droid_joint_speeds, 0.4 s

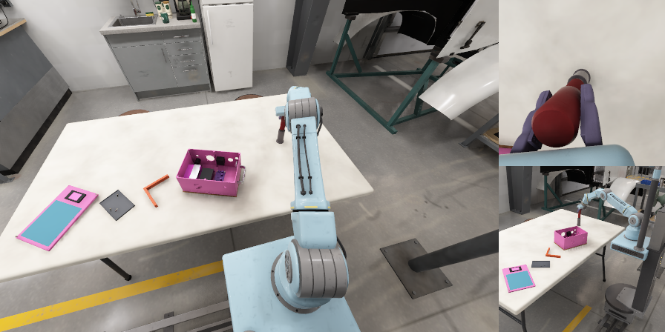R joints 15 67 -14 52 15 45 142, 793 -254 940, 44 -7 -89, -15 -99 1, 34. Torso joints 586. Base. Camera 14 166 1568, 61 -16 -78, -25 -97 0

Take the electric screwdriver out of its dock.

[-0.02, -0.09, -0.05, -0.02, -0.05, 0.14, -0.01, 1.00, 0.000, 0.000, 0.000, 0.000]
